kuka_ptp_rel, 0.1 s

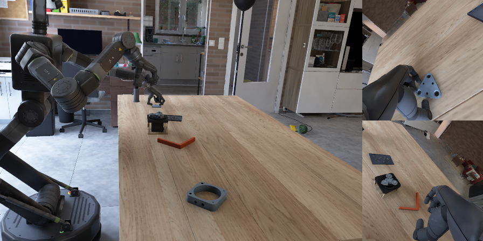R joints 59 54 -27 111 67 -93 18, 490 -284 272, 0 0 -100, 94 34 0, 24, tips 16 19 106, 17 74 107, 7 44 74, -10 40 66, -21 39 60. L joints 57 47 -58 62 61 -44 11, 624 401 -1, 0 -1 -100, -100 4 0, 27, tips 16 -17 107, 16 -76 108, 6 -43 74, -10 -40 66, -21 -39 59. Torso joints 264. Base. Camera 368 -1547 536, 21 93 -31, 98 -20 5

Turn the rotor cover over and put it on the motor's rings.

R: GRIP(24.1)
L: PTP_REL {A1 -0.03, A2 -0.09, A3 0.03, A4 -0.27, A5 0.12, A6 0.11, A7 -0.25}
L: GRIP(27.5)
